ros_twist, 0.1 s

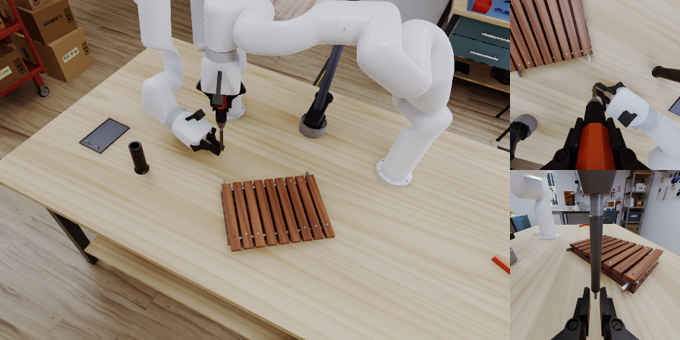R 321 -241 79, 10 97 -22, 99 -11 0, 13. L 325 -217 280, -1 -1 -100, 40 -92 1, 30. Camera 958 134 887, -59 -21 -78, -42 90 8

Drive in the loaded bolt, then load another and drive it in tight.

right_twist: {linear: {x: -0.006, y: -0.076, z: 0.012}, angular: {x: 0.00, y: 0.00, z: 0.00}}
right_gripper: {position: 0.013}
left_twist: {linear: {x: 0.000, y: 0.000, z: 0.000}, angular: {x: 0.00, y: 0.00, z: 0.00}}
left_gripper: {position: 0.000}
